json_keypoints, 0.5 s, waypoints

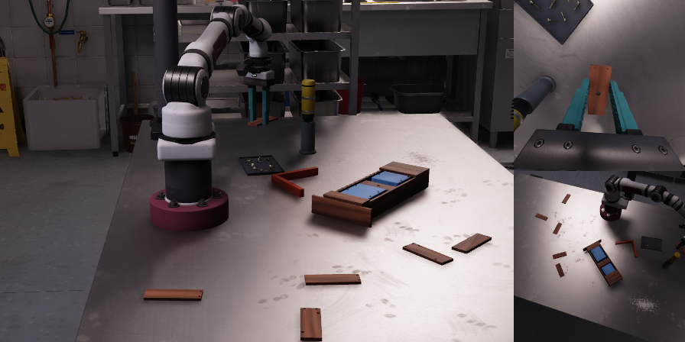R 187 531 85, 0 1 -100, -74 67 0, 32. Camera 49 -1636 621, 6 95 -30, 100 -6 -1
{"arm": {"points": [186.7, 530.3, 205.5, 206.8, 513.6, 85.4, 167.8, 548.7, 85.5]}}

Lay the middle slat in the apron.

{"arm": {"points": [203.6, 500.0, 318.2, 217.9, 478.8, 198.3, 189.7, 519.7, 198.0]}}
